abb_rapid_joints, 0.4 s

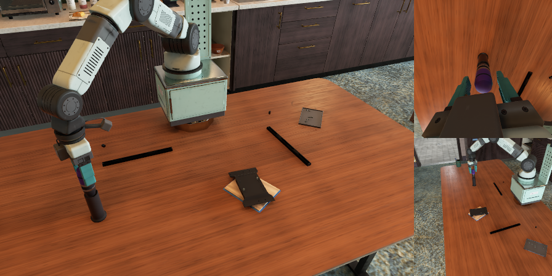R joints 38 52 -11 77 11 52 18, 418 -441 942, 0 0 -100, -94 -34 0, 61. Camera 1099 -329 1505, -76 28 -59, 35 94 -1
MoveAbsJ [38.0,51.9,-11.0,77.4,11.1,51.7,18.3], vmax, fine, tool0;
g_MoveTo 60.8;

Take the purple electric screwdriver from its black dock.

MoveAbsJ [38.3,55.4,-10.5,77.5,11.7,48.1,17.9], vmax, fine, tool0;
g_MoveTo 54.0;
